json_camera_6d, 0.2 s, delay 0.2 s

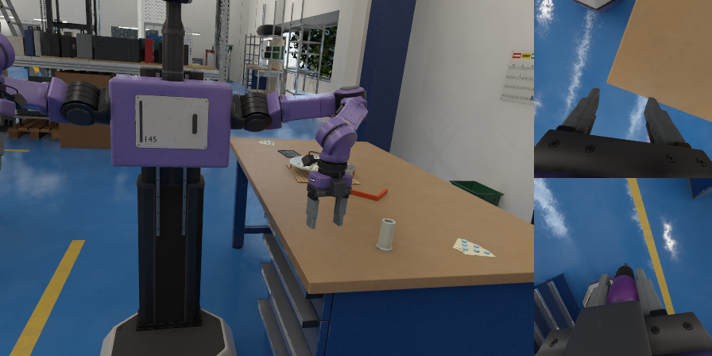R -544 -28 759, -7 100 4, -99 -7 -8, 37. L 142 105 977, -8 95 29, 91 -4 40, 66. Base. Camera 523, 8 -95 -29
{"right": {"position": [-0.544, -0.028, 0.759], "rotation": [0.074, 0.044, -0.996, -0.995, -0.066, -0.077], "gripper": 0.037}, "left": {"position": [0.142, 0.105, 0.977], "rotation": [-0.396, -0.301, 0.867, 0.915, -0.045, 0.402], "gripper": 0.066}, "base": [0.000, 0.000, 0.000]}

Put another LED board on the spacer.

{"right": {"position": [-0.545, -0.030, 0.759], "rotation": [0.074, 0.043, -0.996, -0.995, -0.067, -0.077], "gripper": 0.000}, "left": {"position": [0.141, 0.105, 0.977], "rotation": [-0.396, -0.301, 0.868, 0.914, -0.044, 0.402], "gripper": 0.066}, "base": [0.105, 0.000, 0.001]}
